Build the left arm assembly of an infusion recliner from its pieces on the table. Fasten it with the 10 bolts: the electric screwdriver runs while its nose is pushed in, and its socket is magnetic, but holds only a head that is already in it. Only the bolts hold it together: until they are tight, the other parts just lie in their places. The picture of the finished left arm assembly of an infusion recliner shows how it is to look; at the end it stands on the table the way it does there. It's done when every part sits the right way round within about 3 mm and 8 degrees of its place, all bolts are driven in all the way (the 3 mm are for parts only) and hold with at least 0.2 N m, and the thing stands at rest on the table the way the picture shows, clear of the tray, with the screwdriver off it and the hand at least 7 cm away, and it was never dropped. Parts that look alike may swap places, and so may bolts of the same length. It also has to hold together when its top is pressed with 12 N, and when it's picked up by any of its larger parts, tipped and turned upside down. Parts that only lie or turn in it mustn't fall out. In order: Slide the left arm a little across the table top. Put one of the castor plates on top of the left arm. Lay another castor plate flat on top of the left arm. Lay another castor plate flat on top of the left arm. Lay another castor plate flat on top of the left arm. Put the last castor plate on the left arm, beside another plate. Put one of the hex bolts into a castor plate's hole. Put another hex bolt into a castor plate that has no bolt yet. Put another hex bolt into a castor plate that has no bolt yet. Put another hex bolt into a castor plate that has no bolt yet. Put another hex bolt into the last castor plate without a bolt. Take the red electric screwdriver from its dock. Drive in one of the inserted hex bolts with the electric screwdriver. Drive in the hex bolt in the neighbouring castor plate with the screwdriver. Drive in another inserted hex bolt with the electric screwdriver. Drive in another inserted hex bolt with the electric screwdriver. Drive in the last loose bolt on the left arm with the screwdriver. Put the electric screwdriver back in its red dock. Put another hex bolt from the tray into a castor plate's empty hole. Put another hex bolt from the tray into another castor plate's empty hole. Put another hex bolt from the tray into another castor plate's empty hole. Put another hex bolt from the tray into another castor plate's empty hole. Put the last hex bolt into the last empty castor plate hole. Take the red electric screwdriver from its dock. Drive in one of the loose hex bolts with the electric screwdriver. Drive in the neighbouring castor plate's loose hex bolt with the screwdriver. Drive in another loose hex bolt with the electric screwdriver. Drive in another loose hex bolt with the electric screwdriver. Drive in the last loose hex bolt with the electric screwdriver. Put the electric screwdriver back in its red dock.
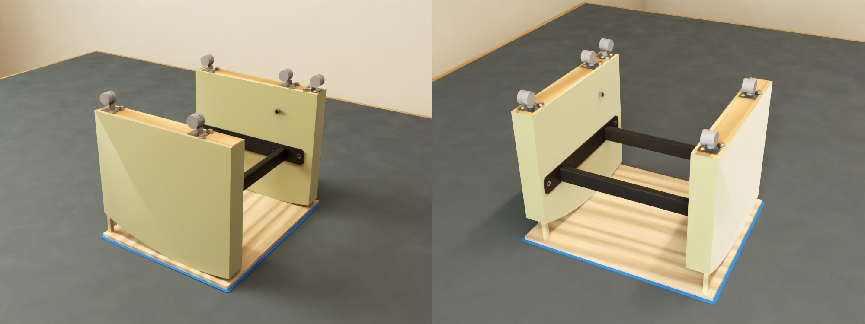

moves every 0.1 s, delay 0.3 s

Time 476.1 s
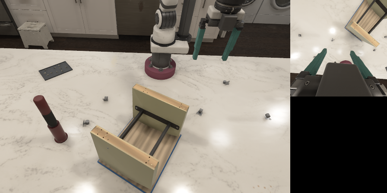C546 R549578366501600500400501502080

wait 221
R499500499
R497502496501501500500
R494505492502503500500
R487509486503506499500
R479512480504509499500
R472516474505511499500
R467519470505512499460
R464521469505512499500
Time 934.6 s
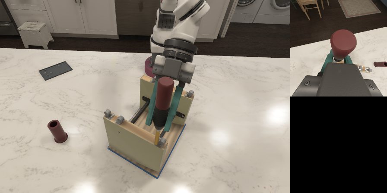C546 R506582304476574437407501536030

hold
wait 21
R500501500
R499502499
hold
R500503500
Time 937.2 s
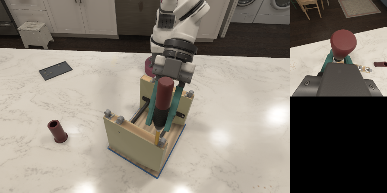C546 R506582304476574437407501536030

R500504500
hold
R499504499
hold
hold
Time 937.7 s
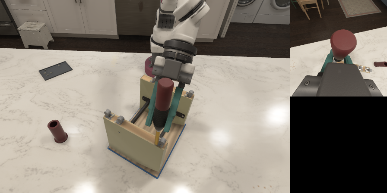C546 R506583304476574438407501536030

R499503500
hold
R500504500
hold
hold
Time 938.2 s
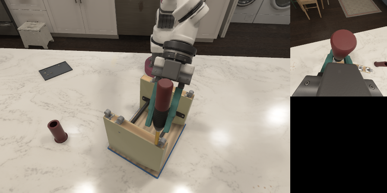C546 R506583304477575438407501536030

hold
hold
hold
hold
hold
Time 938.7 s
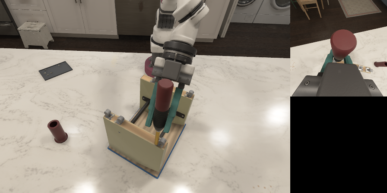C546 R506584304476574437407501536030

hold
hold
hold
hold
R499504500
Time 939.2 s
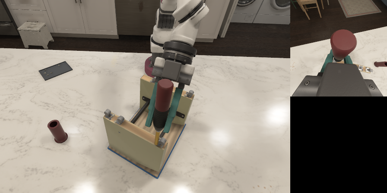C546 R506584304476574437407501536030

hold
hold
hold
hold
hold
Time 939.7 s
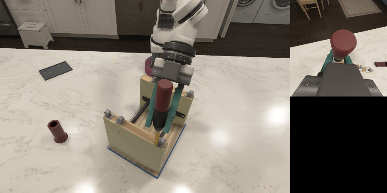C546 R506584304477574437407501536030

hold
R499502500
hold
hold
hold
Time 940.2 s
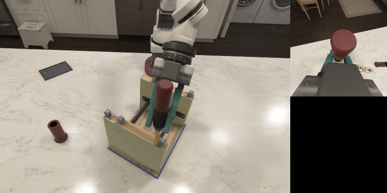C546 R506584304477574437407501536030

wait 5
R500500500
R500493500
R500484501
R500472502
R503468507500501500500
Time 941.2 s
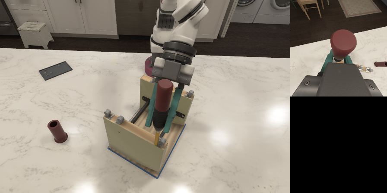C546 R506584304476574437407501536030

R510474519500502500500
R517482530500504500500
R521490536500505500500
R523497538501505500500
R522499539501505500500
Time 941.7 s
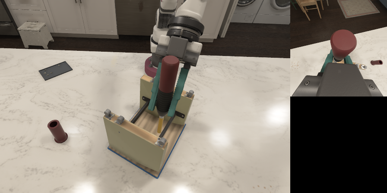C546 R508572308476575438407501538030

R521500539501505500500
R522501540501505499500
R522503540501506499500
R522504541501506500500
R520506538501505500500
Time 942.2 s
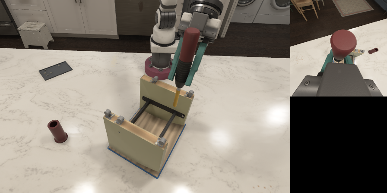C546 R519569328470574440411501546030

R516511529501504500500
R511515520
R506515511
R503512504501501499500
R501506501
